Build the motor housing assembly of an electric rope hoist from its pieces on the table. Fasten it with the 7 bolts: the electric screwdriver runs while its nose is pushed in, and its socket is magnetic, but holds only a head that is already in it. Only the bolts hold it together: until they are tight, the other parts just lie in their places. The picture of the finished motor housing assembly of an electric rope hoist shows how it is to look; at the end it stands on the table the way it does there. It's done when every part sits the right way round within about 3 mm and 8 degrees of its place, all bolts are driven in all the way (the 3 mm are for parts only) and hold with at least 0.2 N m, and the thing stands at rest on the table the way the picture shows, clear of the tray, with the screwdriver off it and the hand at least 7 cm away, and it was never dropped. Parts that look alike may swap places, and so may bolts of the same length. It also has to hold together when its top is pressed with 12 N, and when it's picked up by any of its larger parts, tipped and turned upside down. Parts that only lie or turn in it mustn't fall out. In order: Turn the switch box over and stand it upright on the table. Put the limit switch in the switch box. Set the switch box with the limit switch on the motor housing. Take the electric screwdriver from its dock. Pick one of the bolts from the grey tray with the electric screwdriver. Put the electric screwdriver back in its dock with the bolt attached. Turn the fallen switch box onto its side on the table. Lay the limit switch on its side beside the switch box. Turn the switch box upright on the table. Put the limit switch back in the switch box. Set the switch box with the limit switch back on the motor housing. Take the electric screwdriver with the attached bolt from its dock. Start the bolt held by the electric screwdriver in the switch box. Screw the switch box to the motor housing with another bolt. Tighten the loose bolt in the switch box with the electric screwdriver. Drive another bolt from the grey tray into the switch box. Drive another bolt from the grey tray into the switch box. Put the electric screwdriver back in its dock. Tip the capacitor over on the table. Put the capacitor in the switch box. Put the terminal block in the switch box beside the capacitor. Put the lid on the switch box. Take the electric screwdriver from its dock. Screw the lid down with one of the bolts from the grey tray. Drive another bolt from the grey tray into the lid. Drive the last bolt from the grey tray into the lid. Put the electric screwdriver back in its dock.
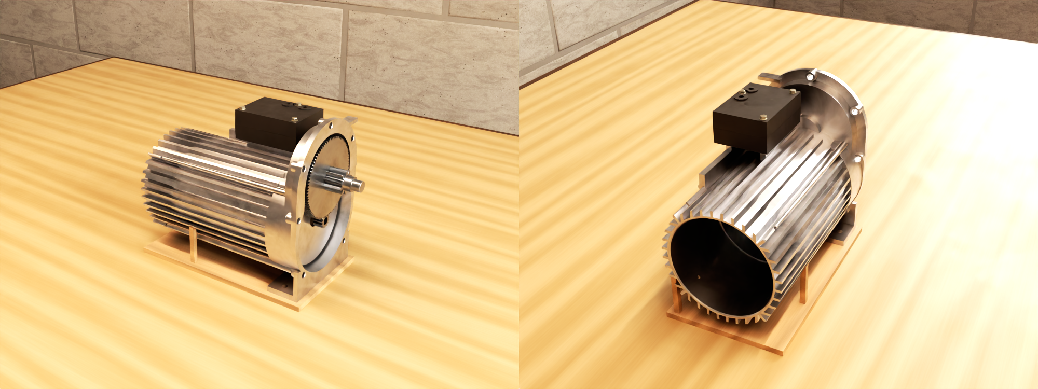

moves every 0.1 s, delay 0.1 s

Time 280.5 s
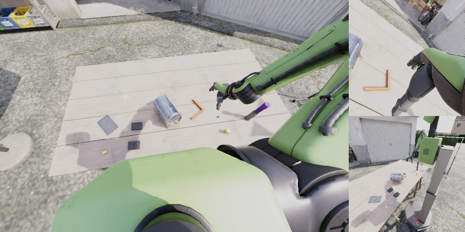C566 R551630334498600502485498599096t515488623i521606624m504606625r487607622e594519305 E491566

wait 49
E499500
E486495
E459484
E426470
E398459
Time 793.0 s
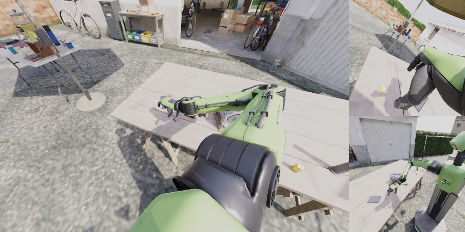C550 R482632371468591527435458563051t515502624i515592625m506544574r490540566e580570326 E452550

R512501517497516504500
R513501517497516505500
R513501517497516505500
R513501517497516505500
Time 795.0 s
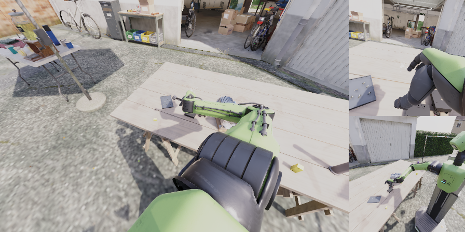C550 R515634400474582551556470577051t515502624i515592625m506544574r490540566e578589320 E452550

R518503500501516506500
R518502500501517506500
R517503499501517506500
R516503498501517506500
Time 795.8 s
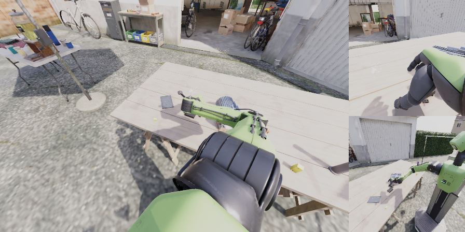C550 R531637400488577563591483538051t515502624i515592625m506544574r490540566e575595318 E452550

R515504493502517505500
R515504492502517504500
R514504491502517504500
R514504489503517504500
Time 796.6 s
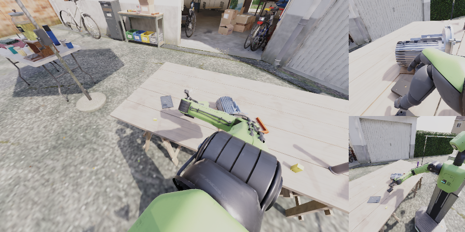C550 R545640393513571569599495486051t515502624i515592625m506544574r490540566e570603316 E452550

R505502493501509501500
R502500496
R501500499500501500500
hold
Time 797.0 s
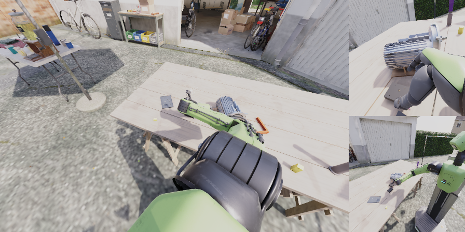C550 R548641389522570568596497473051t515502624i515592625m506544574r490540566e568605316 E452550

hold
hold
R500503500
R500510500e500511500
R500518499e500520501
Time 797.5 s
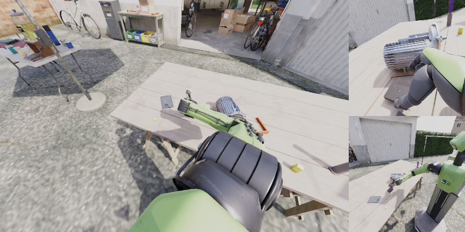C550 R548642390522570568596497473051t515502624i515592625m506544574r490540566e568605316 E452550

R499521500e500523501
R499517501e500519501
R499511500
hold
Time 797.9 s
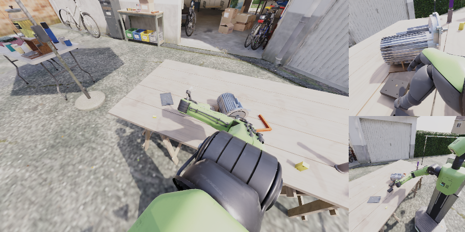C550 R548642389522570568596497473051t515502624i515592625m506544574r490540566e568605316 E452550

hold
hold
hold
hold
hold
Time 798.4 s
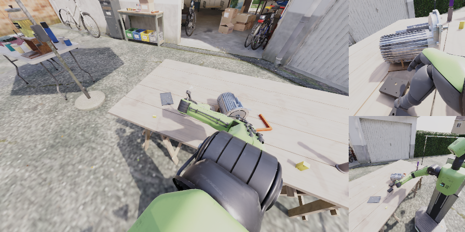C550 R548642389521570568596497473051t515502624i515592625m506544574r490540566e568605315 E452550

hold
hold
hold
hold
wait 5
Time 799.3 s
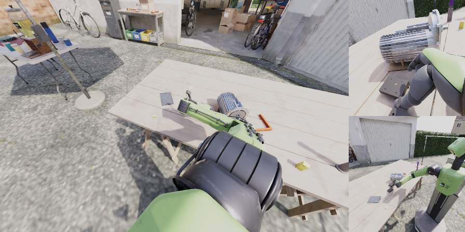C550 R548642389521570568596497473051t515502624i515592625m506544574r490540566e568605315 E452550

hold
hold
hold
hold
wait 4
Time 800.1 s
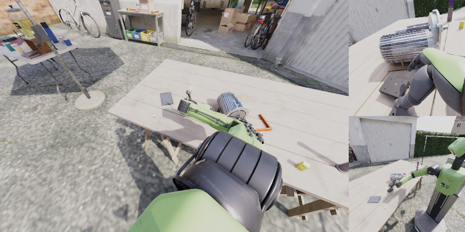C550 R548642389521570568596497473051t515502624i515592625m506544574r490540566e568605315 E452550

hold
hold
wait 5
R500499500
R500495500
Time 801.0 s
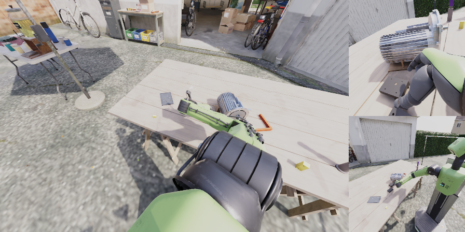C550 R548642389521570568596497473051t515502624i515592625m506544574r490540566e568605315 E452550

R500490500e500492501
R500489500
R500493499
hold
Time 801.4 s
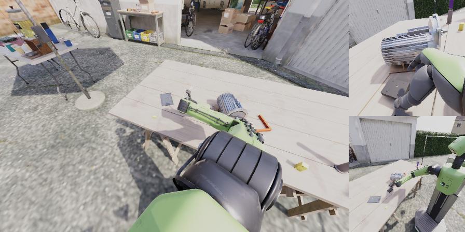C550 R548641390522570568596497473051t515502624i515592625m506544574r490540566e568604316 E452550

hold
hold
hold
hold
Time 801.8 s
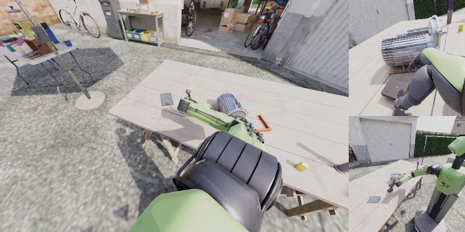C550 R548640389522570568596496472051t515502624i515592625m506544574r490540566e568604316 E452550

hold
R501501502499500500500
R505501509497502499500
R508502514495503498500
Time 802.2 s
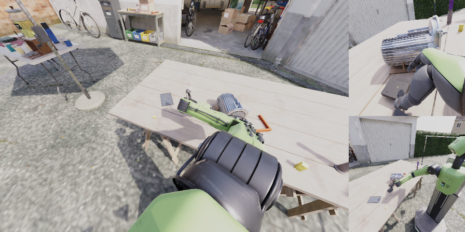C550 R549641390523571567596496472051t515502624i515592625m506544574r490540566e568604316 E452550

R508505515493505499500
R507509513492507500500
R506512511492508502500
R504514508493508502500
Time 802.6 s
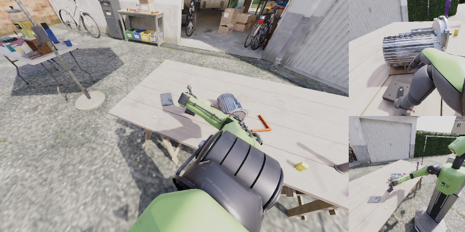C550 R553644396529577557593491464051t515502624i515592625m506544574r490540566e562606320 E452550

R502517504495504503500
R501517502
R501510501
R500503500501500501500
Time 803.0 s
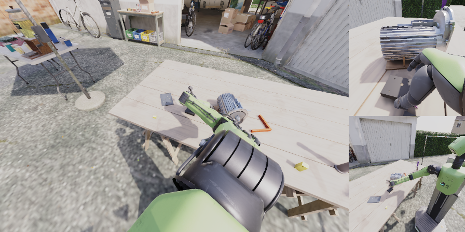C550 R554651398529582550591492460051t515502624i515592625m506544574r490540566e555608321 E452550

hold
R499500500500500500500
hold
hold
hold
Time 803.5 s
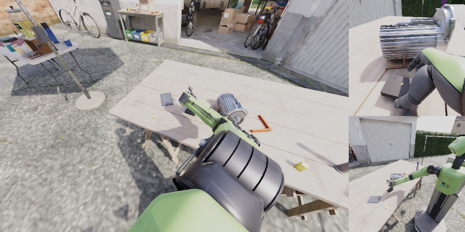C550 R554652398528582550591493460051t515502624i515592625m506544574r490540566e555608321 E452550

hold
hold
hold
hold
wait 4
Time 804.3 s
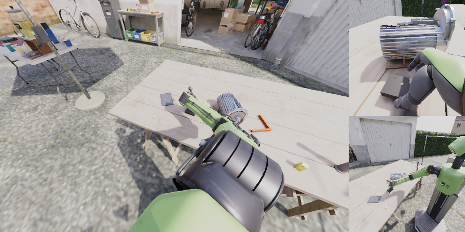C550 R554651398528582550591493460051t515502624i515592625m506544574r490540566e555608321 E452550

hold
hold
hold
hold
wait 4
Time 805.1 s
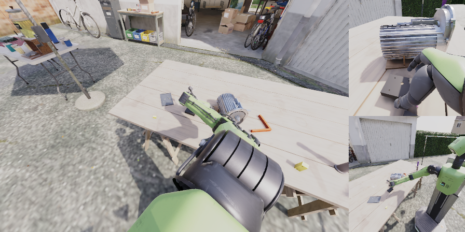C550 R554651398528582550591493460051t515502624i515592625m506544574r490540566e555608321 E452550

hold
hold
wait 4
R500500500
R501504503500499501500
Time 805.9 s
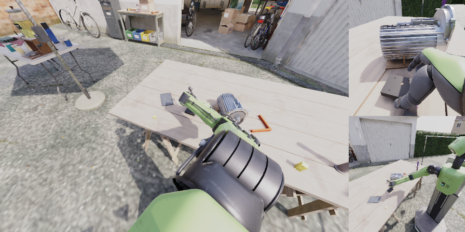C550 R554651398528582550591493460051t515502624i515592625m506544574r490540566e555608321 E452550

R502509505
R502511505500499502500
R502509505
R502507504500500501500
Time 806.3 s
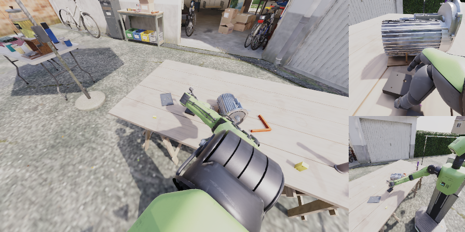C550 R554655400526582551592495461051t515502624i515592625m506544574r490540566e554609321 E452550

R501505503500500501500
R500503502
hold
hold
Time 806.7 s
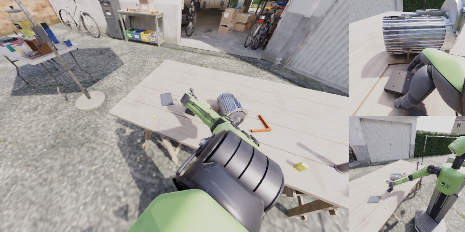C550 R555657401525583551592496461051t515502624i515592625m506544574r490540566e553609322 E452550

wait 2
Rt500506500i500494500
hold
Rt500506500i500494500
hold
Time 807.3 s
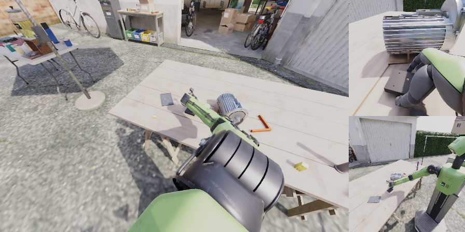C550 R555657401525583551592496461043t515507624i515586625m506544574r490540566e553609322 E452550

Rt500507500i500493500m500500498r500500498
Rt500509500i500491500m500500497r500500497
Rt499500500i500501500m500500501r500500501
Rt500498500r500500502
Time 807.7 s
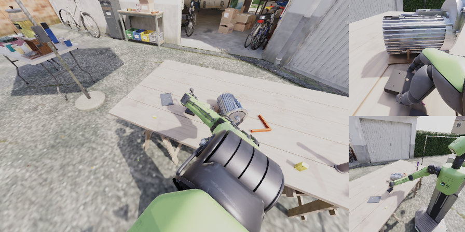C550 R555657401525583551592496461035t515512624i515581625m506544572r490540564e553609322 E452550

Rt500498500i500503500
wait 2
Rt500504500i500497500
Rt500505500i500495500
Rt500505500i500495500
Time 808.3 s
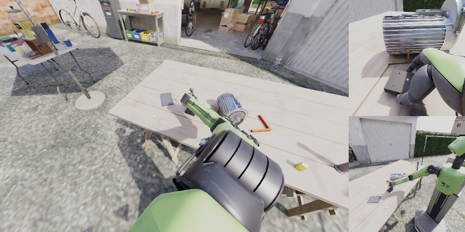C550 R555657401525583551592496461036t515512624i515582625m506544575r490540566e553609322 E452550

Rt500501500i500499500
Rt500505500i500494500m500500498r500500498
Rt501508499i501492499m500500497r500500497
Rm500500497
Rt501509499i501492499m500500497r500500497
Rm500500497r500500497
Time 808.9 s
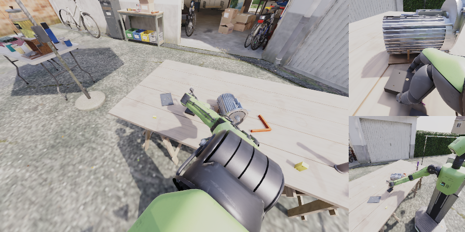C550 R555657401525583551592496461034t515513624i515580625m506544572r490540564e553609322 E452550

Rt500508500m500500497
Rm500500497r500501497
Rm500500497
Rm500500497r500501497
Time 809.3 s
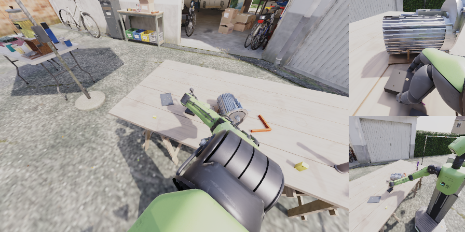C550 R555657401525583551592496461034t515513625i515580625m506544568r490541560e553609322 E452550

R499498500m500500497r500501498
R499496500m500501498
R500491500500500499500r500501499
R500486499500500498500
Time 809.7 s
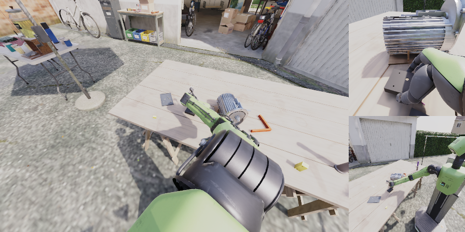C550 R555656401525582551592496461034t515513625i515580625m506544564r490542557e553609322 E452550

R500480499500501497500
R500475499500501497500
R499481500
R500492500500500499500
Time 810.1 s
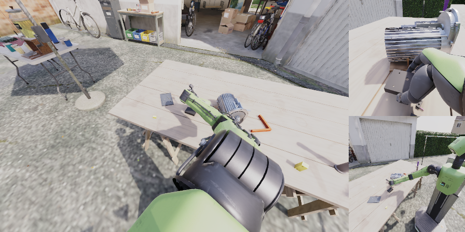C550 R555648401529581551592492460035t515513625i515580625m506545564r490543557e555606323 E452550

hold
R500500499
hold
hold
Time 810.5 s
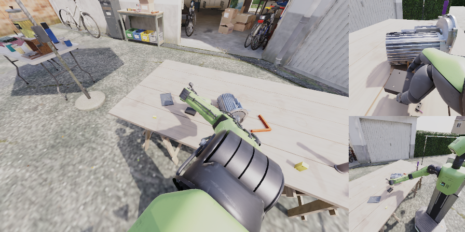C550 R555646401529581550591491460035t515513625i515580625m506545564r490543557e555606324 E452550

hold
hold
hold
hold
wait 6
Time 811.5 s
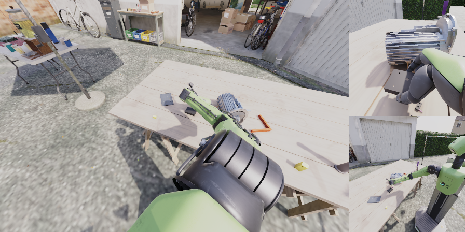C550 R555646401529581550591492460035t515513625i515580625m506545564r490543557e555606324 E452550

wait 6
Rt501509499
hold
hold
hold
hold
hold
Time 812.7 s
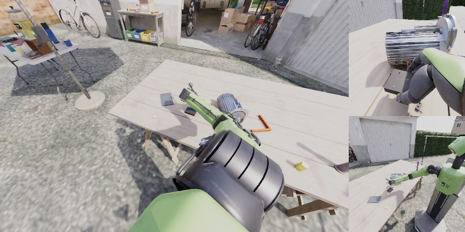C550 R555646401529581550591492460034t515513625i515580625m506545564r490543557e555606324 E452550

hold
hold
hold
hold
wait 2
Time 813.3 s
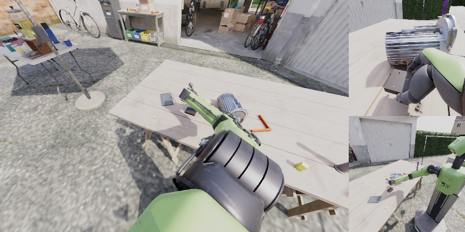C550 R555646401529581550591492460034t515513624i515580625m506545564r490543557e555606324 E452550

hold
hold
hold
hold
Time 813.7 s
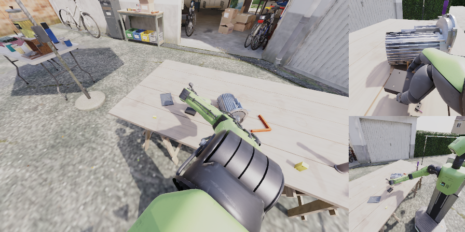C550 R555646401529581550591492460034t515513624i515580625m506545564r490543557e555606324 E452550

hold
hold
hold
hold
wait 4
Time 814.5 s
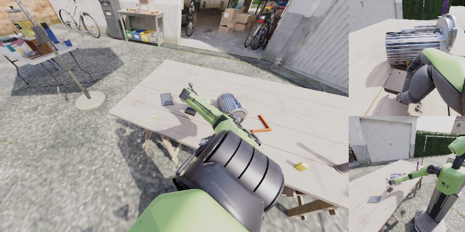C550 R555646401529581550591492460034t515513624i515580625m506545564r490543557e555606324 E452550

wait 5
Rt500508499
hold
Ri500492500
hold
hold
hold
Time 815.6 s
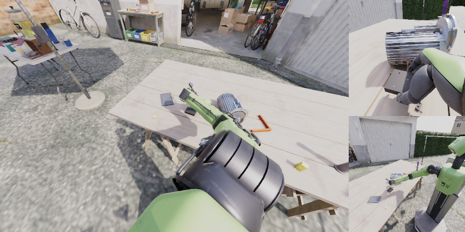C550 R555646401529581550591492460034t515513624i515581625m506545564r490543557e555606324 E452550

hold
hold
R500497500
R500491500e499492500
R500483500e499483500
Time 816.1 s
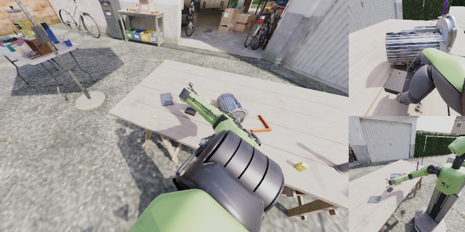C550 R555646401530581550591491460034t515513624i515581626m506545564r490543557e555606324 E452550

R500477499e499476500
R500474499e499473500
R500472500e499471500
R500473500e499470499
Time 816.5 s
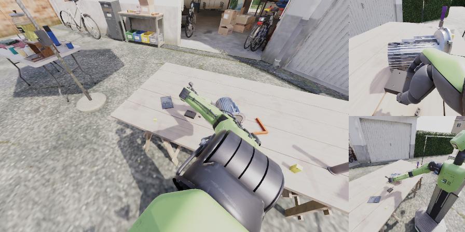C550 R555645401530581550591491460034t515513624i515581626m506545564r490543557e555607324 E452550

R500477499e499473499
R500484499e499478498
R501493499
hold
